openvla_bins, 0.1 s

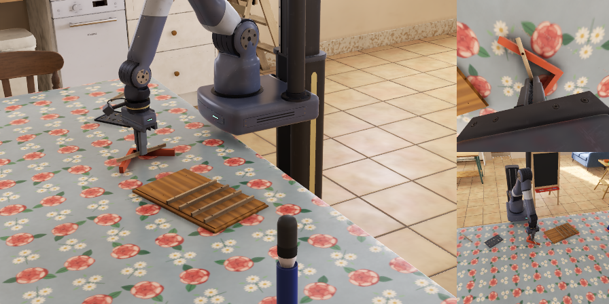R -245 -6 1900, 3 92 40, -64 -29 71, 5. Base. Camera 773, -3 -92 -40

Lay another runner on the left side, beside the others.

128 127 128 128 128 128 1 128 128 128
